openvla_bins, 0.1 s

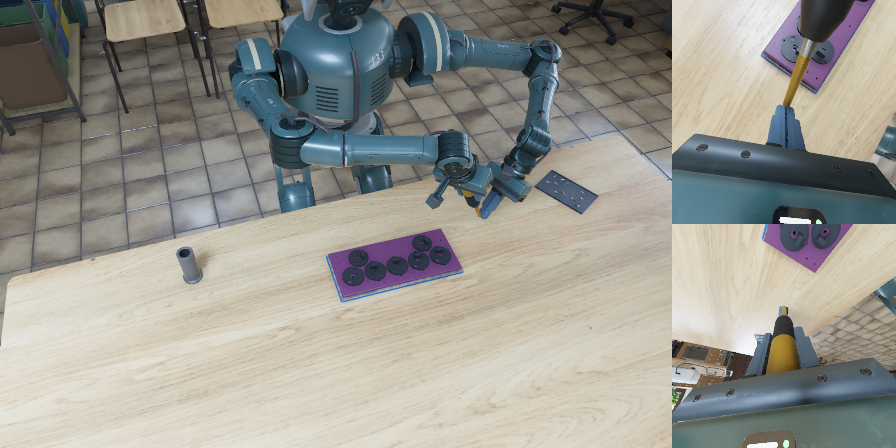R 299 -70 1113, 39 32 86, -81 -33 49, 30. L 372 -27 1253, -42 79 45, -62 -61 50, 1. Base. Camera 1031, 1 -64 -77

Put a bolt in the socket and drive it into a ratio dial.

128 128 128 120 121 110 0 128 129 128 128 128 128 0 128 128 128
